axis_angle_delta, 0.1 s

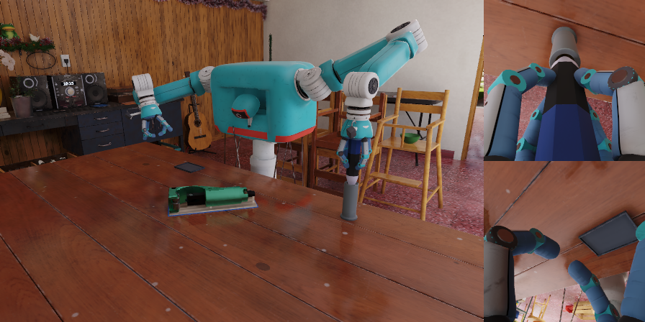R 413 -208 919, -1 29 -96, -100 -1 1, 16, tips 0 -15 111, 92 0 112, 0 15 111, -97 0 108. L 285 542 923, 1 0 -100, 86 -51 1, 25, tips 0 21 122, 19 0 123, 0 -17 122, -19 0 123. Base. Camera 1146 902 1216, -71 -64 -30, -67 75 -2

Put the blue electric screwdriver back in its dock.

right position: 0.0 0.0 0.0; thumb: 0.0 0.1 0.0; index: 0.4 0.0 -0.4; middle: 0.0 -0.1 0.0; ring: 0.0 0.0 0.0
left position: 0.0 0.0 -0.3; gripper: 1.0; thumb: 0.0 -2.6 -1.6; index: -3.7 0.1 -2.8; middle: -0.2 3.4 -2.6; ring: 3.7 0.0 -2.9
base: 0.0 0.0 0.0
